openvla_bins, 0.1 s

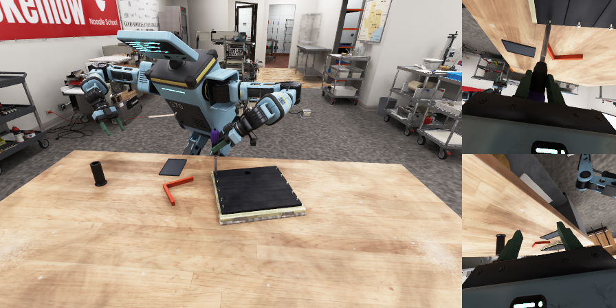R -606 -121 1236, 50 86 7, 56 -38 73, 70. L -64 -27 966, -77 53 35, -8 47 -88, 30. Base. Camera 594, 1 -88 -47

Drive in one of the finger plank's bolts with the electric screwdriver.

128 128 128 128 128 128 162 128 130 128 128 128 128 0 128 128 128
